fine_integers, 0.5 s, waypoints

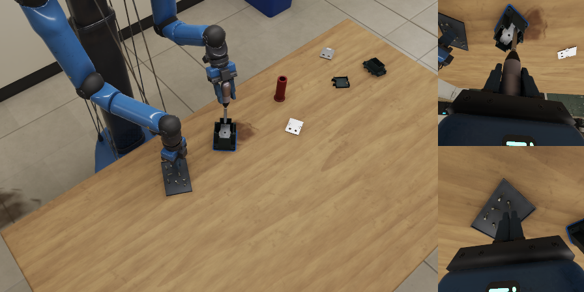R 473 -57 40, 1 1 -100, -40 92 0, 5. L 458 193 214, 45 -13 -88, 26 96 0, 39. Base. Camera 1246 -477 1359, -45 37 -81, 63 77 -1
47314,-5726,4049,-6359,30634,65,547,45794,19329,21353,3519,26337,-917,3890,0,0,0

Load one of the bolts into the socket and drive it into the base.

47385,-5736,2970,-6458,30570,11,801,45774,19306,21451,3528,26336,-916,126,0,-1,0
